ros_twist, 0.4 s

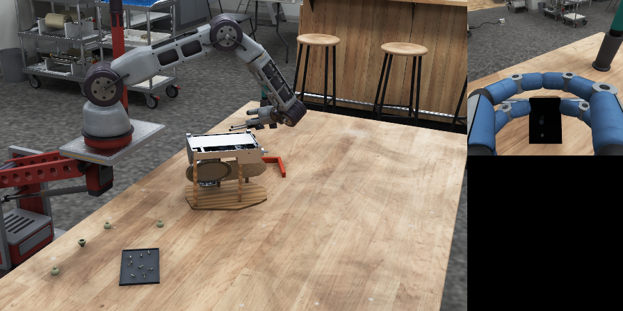R 633 486 88, -78 52 -34, 55 83 0, 0, tips 18 -7 129, 18 3 129, -18 23 129, -18 -24 130. Base. Camera 1390 -1455 825, -36 84 -40, 91 41 2

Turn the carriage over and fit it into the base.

twist: {linear: {x: -0.003, y: 0.002, z: 0.003}, angular: {x: 0.13, y: 0.19, z: 0.11}}
gripper: {position: 0.000}
thumb: {thumb_x: 0.000, thumb_y: 0.000, thumb_z: 0.000}
index: {index_x: 0.000, index_y: 0.000, index_z: 0.000}
middle: {middle_x: 0.000, middle_y: 0.000, middle_z: 0.000}
ring: {ring_x: 0.000, ring_y: 0.000, ring_z: 0.000}
cmd_vel: {linear: {x: 0.000, y: 0.000}, angular: {z: 0.000}}
